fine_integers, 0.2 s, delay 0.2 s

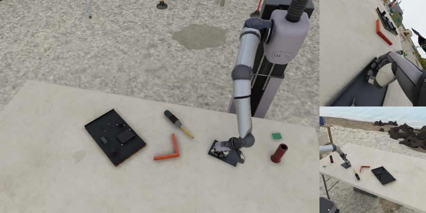R 543 -227 1, -1 0 -100, -11 -99 0, 2, tips 14 28 91, 15 50 92, 5 36 63, -9 34 55. Base. Camera 1229 -364 1125, -64 -15 -76, -22 98 -1
54343,-22744,85,31332,-1736,-81,202,1409,2841,9060,1525,4987,9174,513,3619,6265,-857,3383,5545,0,0,0

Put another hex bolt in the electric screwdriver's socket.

54369,-22713,-96,31348,-1728,-105,0,1528,3657,8744,1628,4324,8871,515,3615,5909,-857,3383,5345,-2,0,0
